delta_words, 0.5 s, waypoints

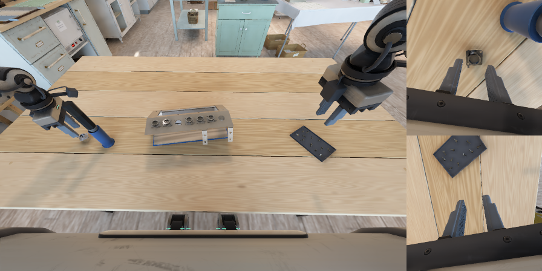R 334 276 258, 21 98 3, 13 0 -99, 28. L -490 417 319, 0 100 0, 40 0 -91, 38. Base. Head 0 55. Camera 489, 0 82 57, 100 0 0

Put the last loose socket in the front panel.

R right 0 L left 1 down 34 near 1 tipaway 0 B500500500
